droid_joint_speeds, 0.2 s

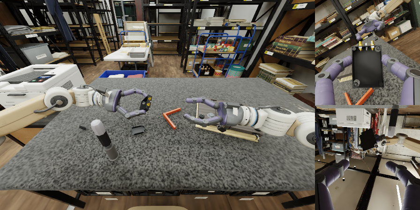R joints 58 68 -58 128 -12 17 -13, 390 -108 1024, 27 96 -3, -96 27 -2, 66, tips 0 -41 146, 0 41 146. L joints 78 44 -73 93 -23 48 134, 427 50 1014, -13 -99 -5, -89 14 -44, 48, tips 0 32 146, 0 -33 146. Torso joints 376. Base. Head 0 39. Camera 121 -1 1256, 78 0 -63, 0 -100 0

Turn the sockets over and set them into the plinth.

[0.08, -0.08, 0.01, 0.03, -0.06, -0.07, -1.02, 0.47, 0.000, 0.000, 0.000, 0.000, 0.000, 0.000, -0.12, -0.34, 0.10, -0.24, 0.15, 0.34, -0.08, 0.74, 0.000, 0.000, 0.000, 0.000, 0.000, 0.000, 0.000, 0.000, 0.000, 0.00, 0.00, 0.00]
